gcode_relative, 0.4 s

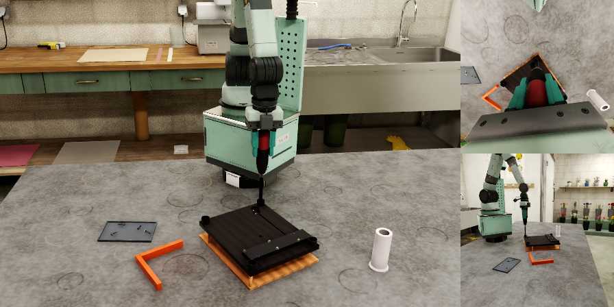R 209 199 222, 2 1 -100, -71 70 -1, 34. Camera 1141 840 712, -71 -58 -40, -63 78 0

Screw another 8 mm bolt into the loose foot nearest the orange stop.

G91 G1 X0.3 Y0.8 Z1.1 A0.0 B0.0 C0.0 S0.0
